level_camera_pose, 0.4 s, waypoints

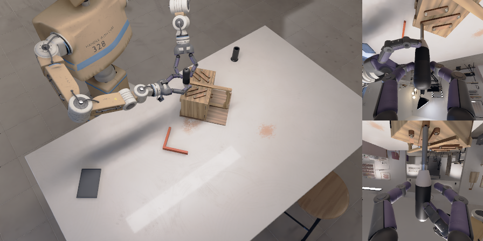R 26 1096 938, 87 19 46, -47 0 88, 50, tips 0 -34 146, 0 33 146. L 29 1057 947, 10 78 -61, 98 1 18, 28, tips 0 22 145, 0 -23 146. Base. Camera 2135, 0 84 55, 100 0 0
R506774485587519546453500588050t500500500i500500500 L507764487510578439598501518028t500500500i500500500 B500500500

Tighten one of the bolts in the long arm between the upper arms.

R506774485587519546453499588041t500505500i500495500 L507765487510579439598501518013t500473488i500541477
